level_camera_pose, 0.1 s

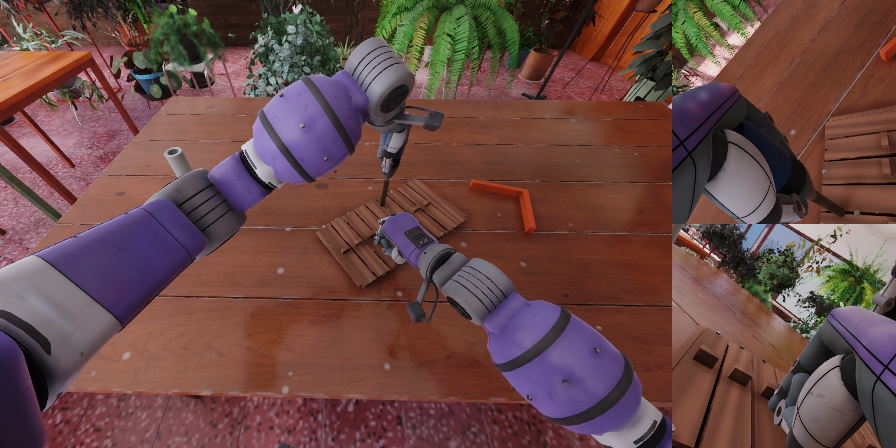R 91 448 329, -25 84 48, -40 -54 74, 0, tips 21 44 81, 18 47 124, 6 44 74, -10 40 66. L 111 334 445, -1 100 1, -45 1 -90, 27, tips 16 -26 124, 22 -68 125, 4 -67 124, -12 -64 122. Base. Head 17 50. Camera 475, 0 77 64, 100 0 0
R523612332475584548460446574000t500500500i500500500m500500500r500500500 L528584361499600501455501410027t500500500i500500500m500500500r500500500 B500500500 E500500

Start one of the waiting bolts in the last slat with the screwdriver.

Ri500501501 L528584361498600501455500410012t504466487i499522492m500509496
